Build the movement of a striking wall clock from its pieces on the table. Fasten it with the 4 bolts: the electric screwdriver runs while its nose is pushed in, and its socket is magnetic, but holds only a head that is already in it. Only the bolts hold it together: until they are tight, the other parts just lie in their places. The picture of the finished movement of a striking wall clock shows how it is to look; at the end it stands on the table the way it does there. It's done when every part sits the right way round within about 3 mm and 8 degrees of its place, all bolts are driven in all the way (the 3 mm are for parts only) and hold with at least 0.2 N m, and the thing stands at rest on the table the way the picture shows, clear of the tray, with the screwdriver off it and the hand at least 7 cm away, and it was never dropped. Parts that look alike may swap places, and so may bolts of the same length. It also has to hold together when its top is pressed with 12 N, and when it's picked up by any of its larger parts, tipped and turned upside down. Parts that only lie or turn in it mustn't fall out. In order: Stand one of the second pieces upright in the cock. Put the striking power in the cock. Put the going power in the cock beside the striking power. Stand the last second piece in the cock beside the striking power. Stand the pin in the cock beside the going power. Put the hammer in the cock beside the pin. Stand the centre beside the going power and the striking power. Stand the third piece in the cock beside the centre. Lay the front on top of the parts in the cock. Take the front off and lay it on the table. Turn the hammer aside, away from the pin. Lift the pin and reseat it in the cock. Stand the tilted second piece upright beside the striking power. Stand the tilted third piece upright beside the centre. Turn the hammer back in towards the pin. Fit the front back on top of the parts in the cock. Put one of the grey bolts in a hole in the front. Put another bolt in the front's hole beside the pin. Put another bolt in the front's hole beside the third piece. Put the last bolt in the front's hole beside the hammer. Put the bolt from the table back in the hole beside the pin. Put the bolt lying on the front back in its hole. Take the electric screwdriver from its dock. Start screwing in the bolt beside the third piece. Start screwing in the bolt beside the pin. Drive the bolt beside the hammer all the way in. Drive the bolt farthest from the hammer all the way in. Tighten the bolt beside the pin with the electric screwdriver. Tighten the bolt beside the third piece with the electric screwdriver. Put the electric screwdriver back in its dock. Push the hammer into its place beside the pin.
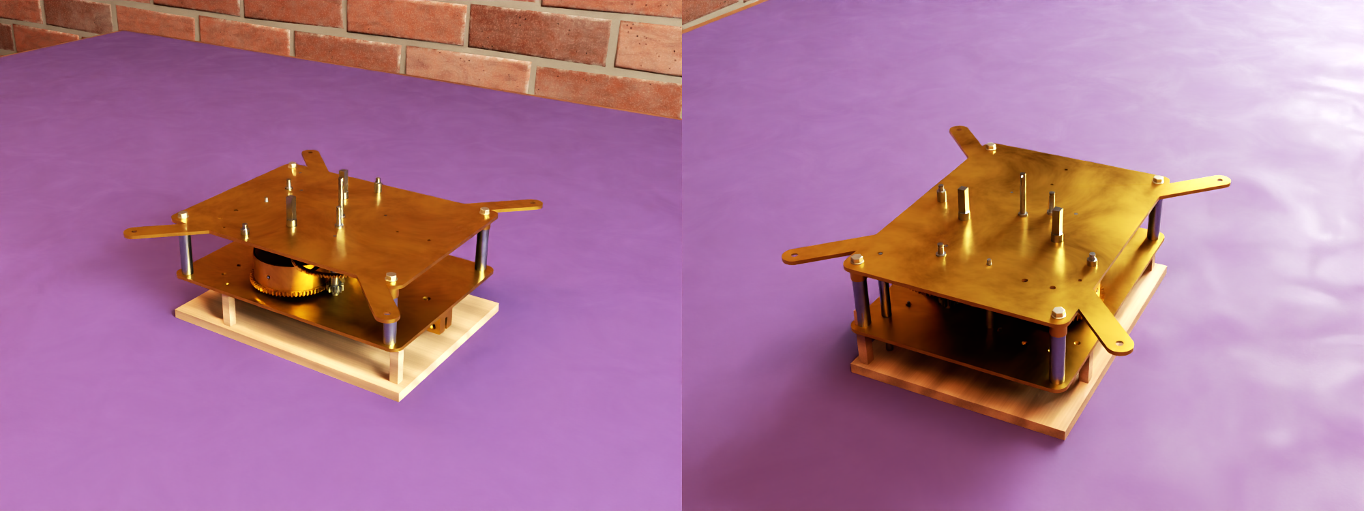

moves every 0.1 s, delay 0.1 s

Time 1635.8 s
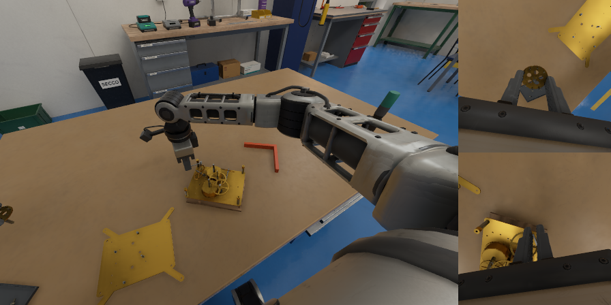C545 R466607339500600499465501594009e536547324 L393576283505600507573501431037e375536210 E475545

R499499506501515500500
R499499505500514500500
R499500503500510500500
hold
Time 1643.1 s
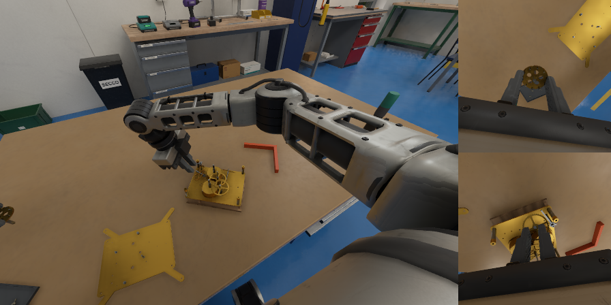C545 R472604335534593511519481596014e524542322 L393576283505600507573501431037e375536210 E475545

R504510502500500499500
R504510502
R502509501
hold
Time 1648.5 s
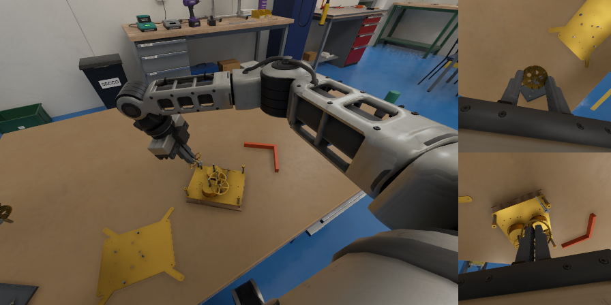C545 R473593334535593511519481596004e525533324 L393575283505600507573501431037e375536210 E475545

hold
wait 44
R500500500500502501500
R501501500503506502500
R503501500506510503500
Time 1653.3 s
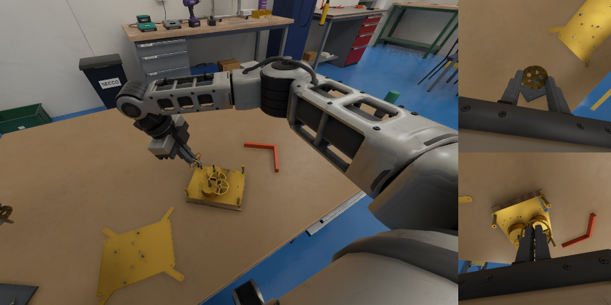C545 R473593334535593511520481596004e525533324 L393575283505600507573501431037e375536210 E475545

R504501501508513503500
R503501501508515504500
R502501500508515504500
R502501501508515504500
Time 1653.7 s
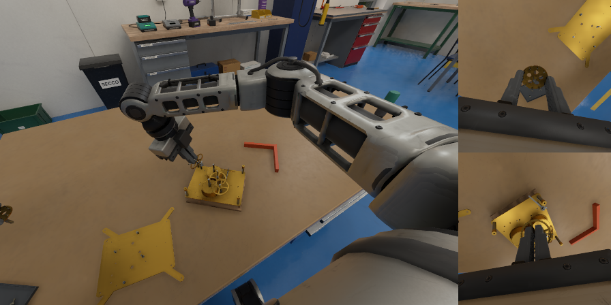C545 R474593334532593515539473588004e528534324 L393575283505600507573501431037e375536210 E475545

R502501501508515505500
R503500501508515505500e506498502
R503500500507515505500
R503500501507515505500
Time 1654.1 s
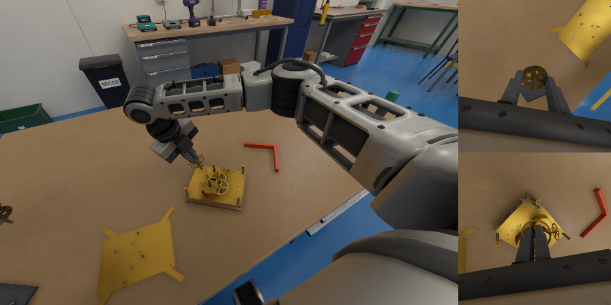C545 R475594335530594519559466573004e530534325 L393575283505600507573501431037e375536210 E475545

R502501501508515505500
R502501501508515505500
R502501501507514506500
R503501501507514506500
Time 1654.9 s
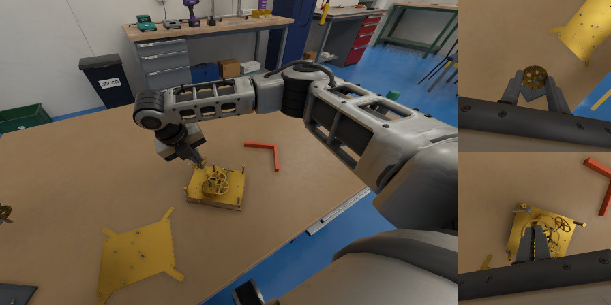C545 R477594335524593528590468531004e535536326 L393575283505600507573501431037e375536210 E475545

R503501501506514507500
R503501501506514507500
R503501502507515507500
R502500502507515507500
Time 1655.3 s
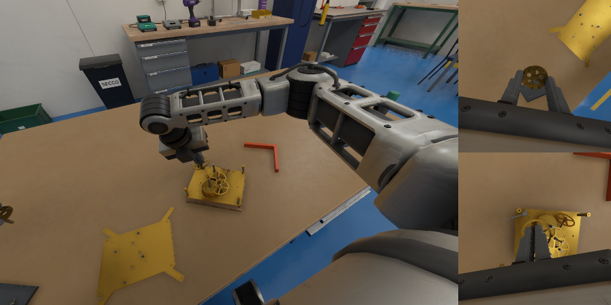C545 R478595336521592532597475507004e538537327 L393576283505600507573501431037e375536210 E475545

R502500502506514507500
R502501501506514508500
R502502501506515508500
R502501501506514508500
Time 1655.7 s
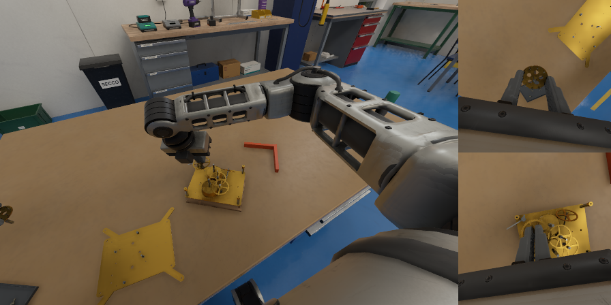C545 R479595336519591536598487483004e540539327 L393576283505600507573501431037e375536210 E475545

R502500501505513507500
R503500500504511506500
hold
hold
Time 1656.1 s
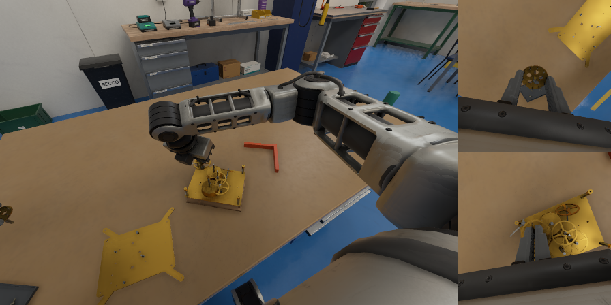C545 R480595337517590540593499463004e542541327 L393576283505600507573501431037e375536210 E475545

R500500500500500500500
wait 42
R500501500
R499508500e499500500
R499516501
R500518501
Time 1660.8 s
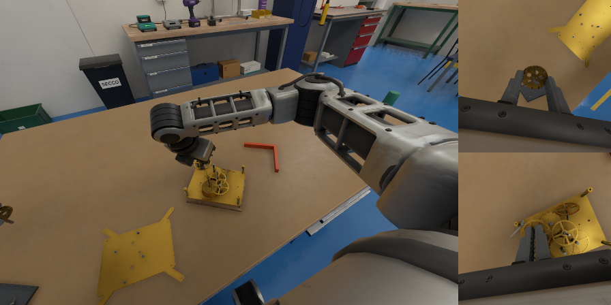C545 R480597337516590540592500462004e542541327 L393576283505600507573501431037e375536210 E475545

R500517500
R500512499500500497500
R500507499501500493500
hold
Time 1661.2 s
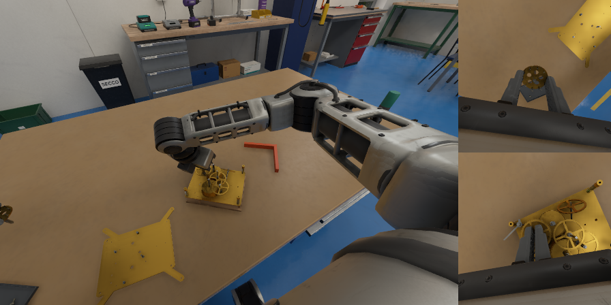C545 R480604337518590540592498462004e541544326 L393575283505600507573501431037e375536210 E475545

R500501500500500498500
hold
hold
hold
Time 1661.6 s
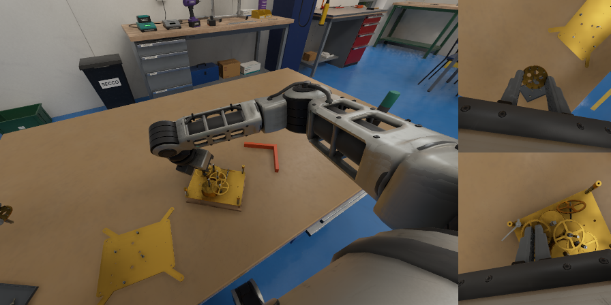C545 R480605337523589541592494462004e539544325 L393575283505600507573501431037e375536210 E475545

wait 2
R500502500
R501503500
R501503499
hold
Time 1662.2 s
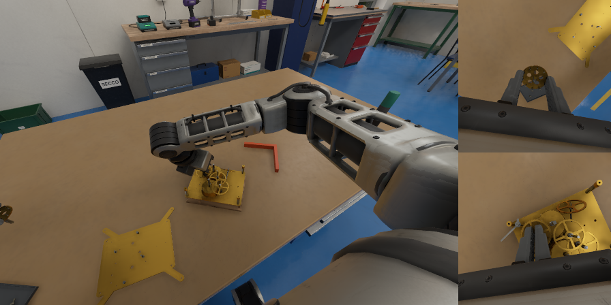C545 R481605337523589541592494462004e539545325 L393575283505600507573501431037e375536210 E475545

hold
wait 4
R500500500499500501500
R501500500499500502500
R502500500500500504500
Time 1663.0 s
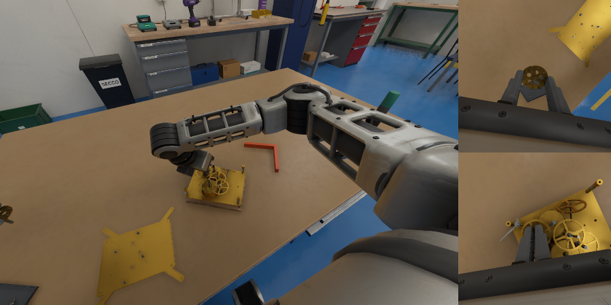C545 R481606337522589540592494462004e539545325 L393575283505600507573501431037e375536210 E475545

R502501500500500505500
R502500500500500504500
R501500500
hold
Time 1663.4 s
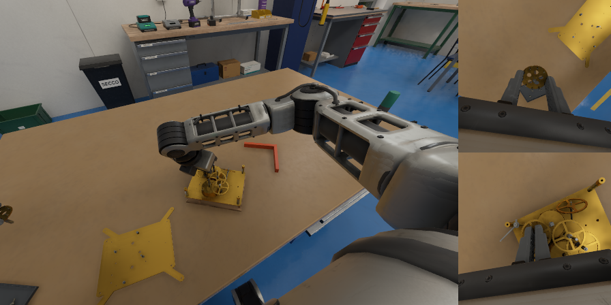C545 R481606337516590540593500462004e543545326 L393575283505600507573501431037e375536210 E475545

hold
hold
hold
hold
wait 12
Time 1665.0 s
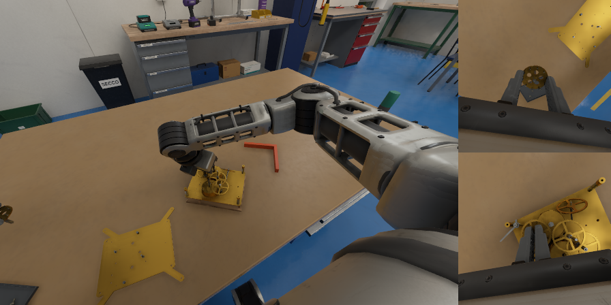C545 R481606337516590540593501462004e543545326 L393575283505600507573501431037e375536210 E475545

hold
hold
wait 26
R501500500500500500515
R501500500500500500510
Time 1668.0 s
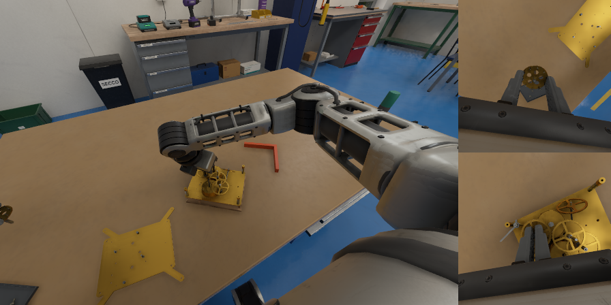C545 R481606337516590540593501462004e543545326 L393575283505600507573501431037e375536210 E475545

R500500500
hold
hold
hold
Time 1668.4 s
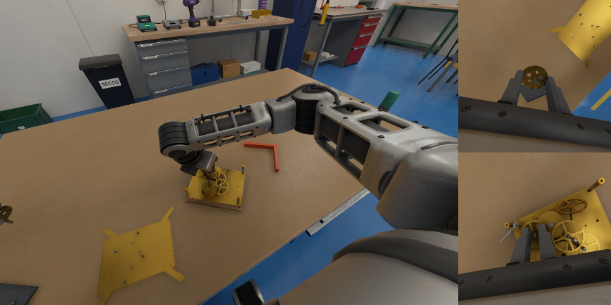C545 R481606337516590540593501462014e543546326 L393575283505600507573501431037e375536210 E475545

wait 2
R500499499
R499493497
R497485495
R496480495
R497478497e496487502
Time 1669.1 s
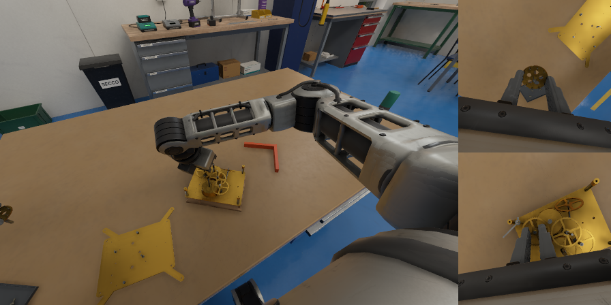C545 R481601335516590540593501462014e543544326 L393575283505600507573501431037e375536210 E475545

R498475499
R500474500e499481502
R501482500
hold
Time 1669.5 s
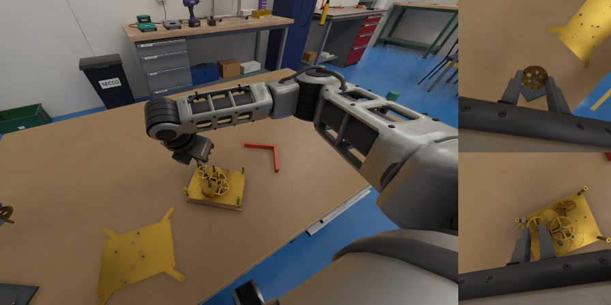C545 R480591335516590541593501462014e542539327 L393576283505600507573501431037e375536210 E475545

hold
hold
hold
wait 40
R508497502498500500500 L508502505
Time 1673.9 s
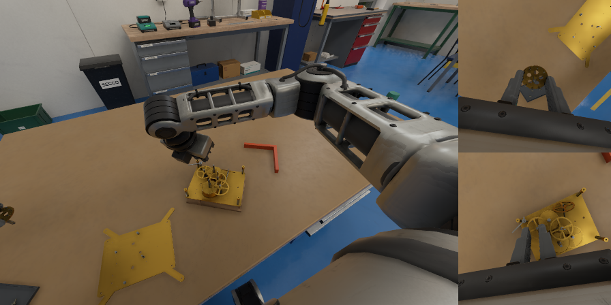C545 R480591335516590540593501462014e542537327 L393576283505600507573501431037e375536210 E475545

R520493505495500502500 L522505513500501500500
R531490507492501503500 L535509519499502501500
R539489507490500504500 L543512522499503501500
R541488507490500504500e551492495 L547512523499503501500
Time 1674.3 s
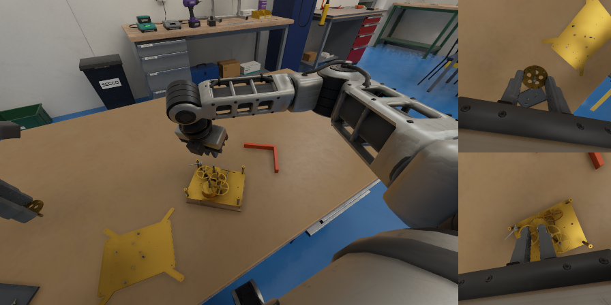C545 R490588337513594532592500462014e552536328 L404579289505600506571501430037e376538217 E475545

R542489508490500504500 L547510522499502501500
R542489509489500504500 L545509523499502501500
R542487509489500504500 L545509525499503500500
R541487509490500504500 L545512526499503500500
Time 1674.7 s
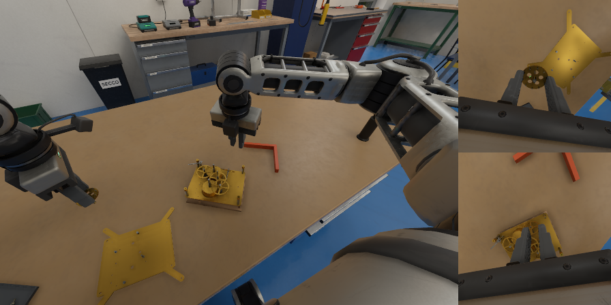C545 R509582341507598517592500462014e574533324 L424583299503600504569500427037e382542236 E475545

R540487508490500503500 L545514525500502501500e526505540
R537489507491500503500e529494484 L546514525500502501500
R531491506492500503500 L546511526500503501500
R520494504495500502500 L545510525499503500500
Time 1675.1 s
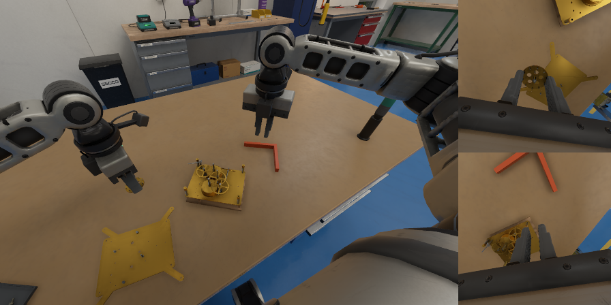C545 R525576344501600503593500462014e590530316 L444588310502600502566500425037e393544254 E475545

R508498502 L544511524499502500500
L544512524500502501500
L544511524500503501500
L541510522
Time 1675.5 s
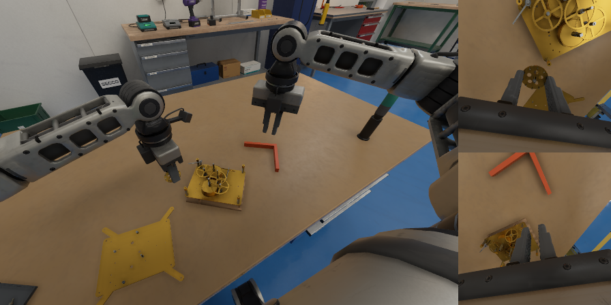C545 R529575345500600500593500462014e594530314 L464593321501600500563500422037e411546268 E475545

L535509517499502500500
L523506511
L510502504
hold
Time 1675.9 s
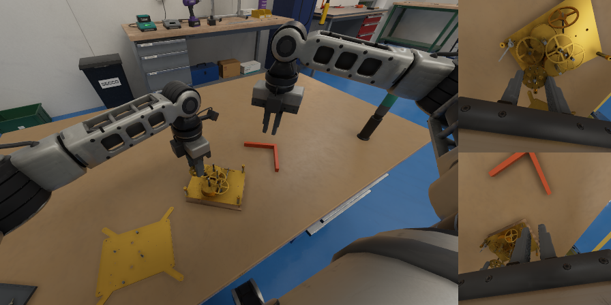C545 R529575345500600500593500462014e593530314 L477596328500600499561499421037e426546276 E475545

hold
hold
hold
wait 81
L500501500500502500500
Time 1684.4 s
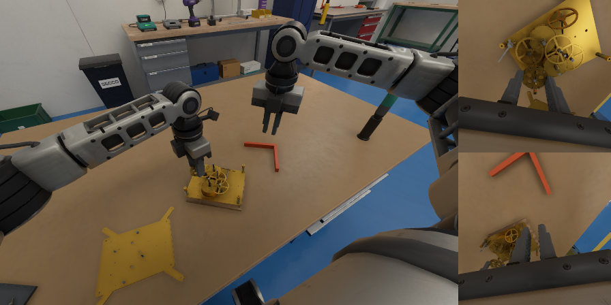C545 R529575345500600500593500462014e593530314 L477596327501600499561499421037e427546276 E475545

L501504500500505500500e500498500
L502510501501505500500
L501515501
L501516500
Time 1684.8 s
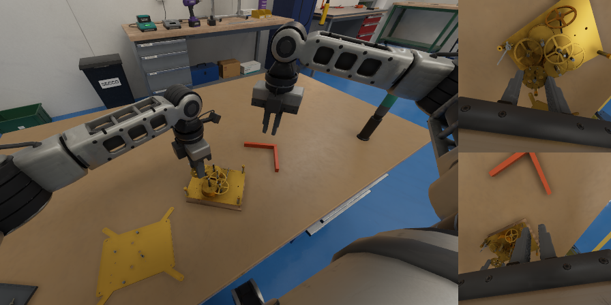C545 R529575345500600500593500462014e593530314 L477599328501600500557499418037e427546276 E475545

L501512500502500499500
L501507500504500497500
L499505499507500495500
L499503499506500496500
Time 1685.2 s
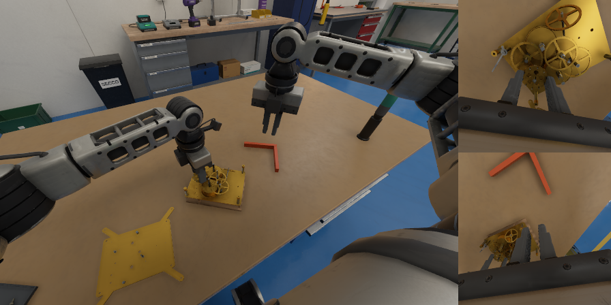C545 R529575345500600500593500462014e593530314 L478604328503600503556501417037e426550274 E475545

hold
hold
hold
hold
